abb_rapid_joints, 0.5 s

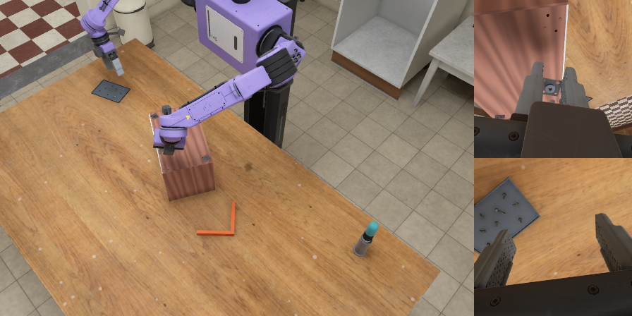R joints 112 90 55 110 -51 -85 40, 417 -379 923, 1 33 -94, 0 94 33, 90. L joints 133 31 30 94 -10 -59 83, 541 167 1009, 0 -39 -92, 77 -59 25, 23. Torso joints 784. Base. Camera 929 951 2122, -39 -44 -81, -74 67 0
T_ROB_R: MoveAbsJ [112.1,89.7,54.8,110.0,-50.9,-84.8,40.0], vmax, fine, tool0;
T_ROB_R: g_MoveTo 90.0;
T_ROB_L: MoveAbsJ [132.7,31.5,29.5,93.9,-9.8,-58.6,83.2], vmax, fine, tool0;
T_ROB_L: g_MoveTo 22.9;
Set_torso [783.7];
Set_base [0.0,0.0,0.0];

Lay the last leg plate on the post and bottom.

T_ROB_R: MoveAbsJ [108.6,87.8,50.6,108.7,-72.5,-83.1,22.6], vmax, fine, tool0;
T_ROB_L: MoveAbsJ [129.2,16.2,25.0,82.3,-17.0,-67.0,86.2], vmax, fine, tool0;
T_ROB_L: g_MoveTo 20.2;
Set_torso [785.4];
Set_base [0.2,0.0,0.0];
